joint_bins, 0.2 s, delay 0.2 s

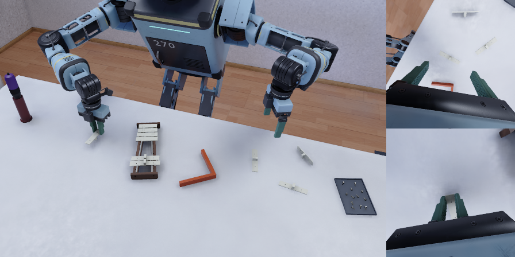R joints 105 37 -85 99 -103 88 65, 516 -172 33, 0 0 -100, 6 100 0, 20. L joints 82 79 -37 107 91 -105 -36, 429 468 182, -1 -6 -100, 88 48 -3, 101. Torso joints 363. Base. Camera 1373 517 965, -70 -25 -67, -33 94 0

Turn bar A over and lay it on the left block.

122 140 144 144 144 112 127 0 114 132 133 135 162 157 119 90 128 128 128 128
